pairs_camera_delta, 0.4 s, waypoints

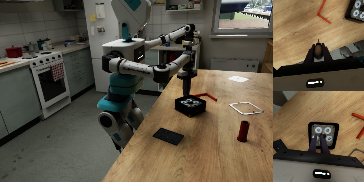R 337 18 1264, 5 92 39, 90 -21 39, 15. L 428 -247 1540, 6 92 39, -59 34 -73, 29. Base. Camera 650, -5 -92 -39

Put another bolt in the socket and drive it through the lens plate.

R: position x=-59 y=+38 z=-86 rotation rx=+0.9 ry=+17.0 rz=+7.6 grip=+3 | L: position x=+0 y=-1 z=-1 rotation rx=+0.1 ry=+0.1 rz=+0.0 grip=-29 | base forward=+0 left=+0 turn_left=+0.0
